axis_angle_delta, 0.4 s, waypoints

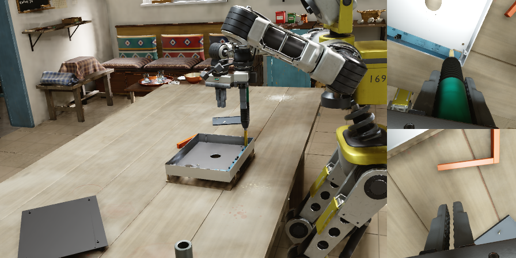R 431 -240 152, 0 0 -100, 91 -42 0, 7. L 329 -66 206, 0 0 -100, -10 -99 0, 31. Base. Camera 238 1359 647, 18 -92 -34, -98 -16 -7

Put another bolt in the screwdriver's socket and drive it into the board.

right position: 0.0 0.0 0.0; gripper: 0.9
left position: 0.0 0.0 -0.3; rotation: 0.60 0.70 -0.39 0.1; gripper: 0.0
base: 0.0 0.0 0.0
